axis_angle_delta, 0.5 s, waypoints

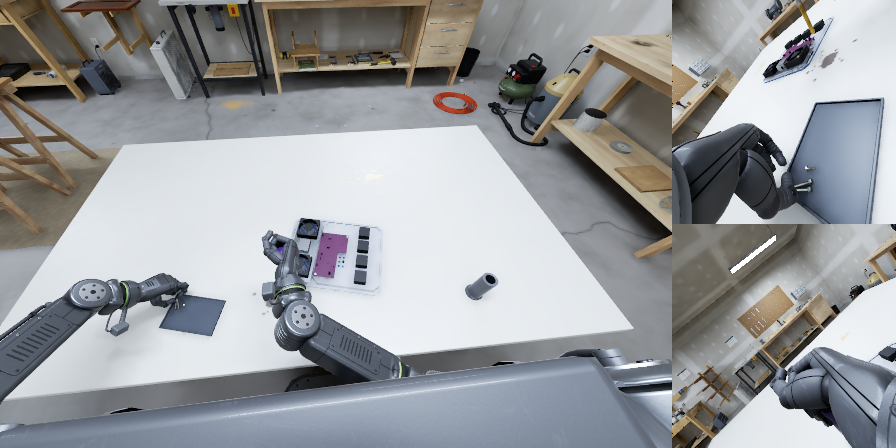R 423 125 1004, 64 76 -9, 77 -64 1, 0, tips 30 55 85, 17 33 56, 5 30 58, -7 25 57, -17 24 55. L 397 411 786, 0 0 -100, -68 73 0, 3, tips 14 -28 91, 15 -51 92, 6 -36 62, -8 -34 55, -18 -33 50. Base. Head -6 54. Camera 125 -5 1454, 58 -6 -81, -10 -99 0

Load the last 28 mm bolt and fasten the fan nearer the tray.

right position: 0.0 0.0 0.0; rotation: -0.79 0.61 0.00 0.3; thumb: -0.1 0.2 -0.1; index: -0.1 0.5 -0.8; middle: -0.1 0.8 -1.4; ring: -0.1 1.0 -1.4; little: -0.1 1.1 -1.6
left position: -1.6 -0.9 -1.5; rotation: -0.18 0.27 -0.95 11.0; gripper: 0.3; thumb: 0.0 0.0 0.0; index: 0.0 0.0 0.0; middle: 0.0 0.0 0.0; ring: 0.0 0.0 0.0; little: 0.1 0.0 -0.2
base: 0.0 0.0 0.0
head: 0.0 0.1
